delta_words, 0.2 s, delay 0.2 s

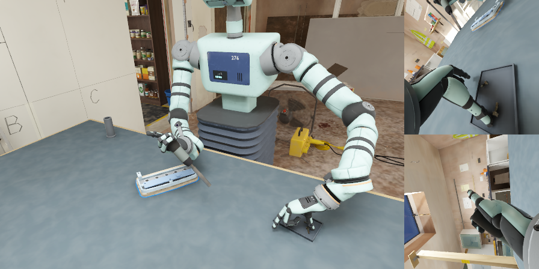R -98 286 603, 22 -82 -52, -73 21 -65, 0, tips 60 78 65, 18 35 74, 4 28 68. L 225 534 490, -11 99 0, 99 11 1, 66, tips 12 15 101, 13 -89 103, 5 -37 62. Base. Camera 549, -2 44 90, 100 4 0

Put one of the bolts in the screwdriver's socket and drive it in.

R up 1 tipaway 0t494503502i500498492m501500492 L down 1 tipaway 0 close 23t501485500i500518490m500500500 B500500500
